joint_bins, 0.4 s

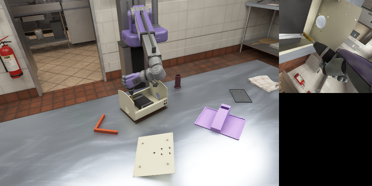R joints 13 75 208 -66 -104 15, 556 -304 171, -93 -33 -19, 37 -89 -27, 0, tips 37 65 102, 19 31 75, 5 29 74, -8 26 68, -19 28 64. Torso joints 692. Base. Camera 1535 -523 711, -81 26 -53, 34 94 -6

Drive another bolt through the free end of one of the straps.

128 128 128 128 128 128 0 128 128 128 128 128 128 128 128 128 128 128 128 128 128 128 128 128 128 128
